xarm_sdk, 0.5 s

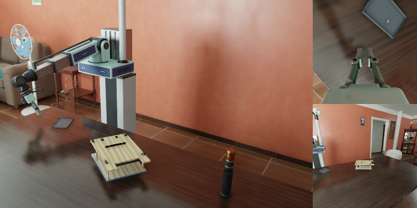R 678 67 67, -25 36 -90, 38 89 25, 11. Base. Camera 1741 1653 792, -79 -51 -35, -55 83 3
arm.set_servo_cartesian([677.7, 67.3, 67.0, 164.5, -20.8, 162.5])
arm.set_gripper_position(99)
base.move(0.0, 0.0, 0.0)

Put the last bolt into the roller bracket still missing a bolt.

arm.set_servo_cartesian([651.1, 145.6, 57.4, 161.7, -52.7, 146.6])
arm.set_gripper_position(93)
